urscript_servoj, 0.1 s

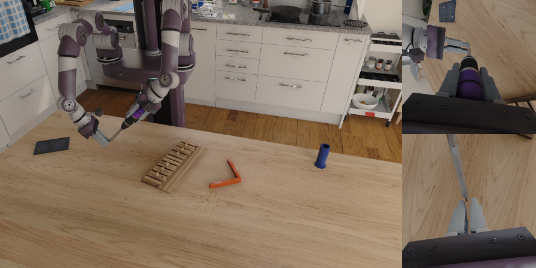R joints -5 46 35 69 43 47 39, 463 -46 79, -17 48 -86, 94 35 1, 11. L joints 7 -4 72 84 74 46 -47, 417 80 195, 23 -67 -71, -29 65 -70, 36. Torso joints 727. Base. Camera 1396 602 876, -79 -19 -58, -23 97 0
servoj([-0.0797, 0.8045, 0.6114, 1.2108, 0.7494, 0.8194, 0.6867]) # right
rq_move(225) # right
servoj([0.1278, -0.0751, 1.2553, 1.4723, 1.2841, 0.8030, -0.8184]) # left
rq_move(158) # left
set_torso([0.727])
set_base([0.000, 0.000, 0.0000])

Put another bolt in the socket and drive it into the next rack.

servoj([-0.0502, 0.8337, 0.6148, 1.1740, 0.7191, 0.8323, 0.5665]) # right
servoj([0.1331, -0.0771, 1.2422, 1.4836, 1.2711, 0.8023, -0.7918]) # left
rq_move(185) # left
set_base([0.000, 0.000, 0.0001])
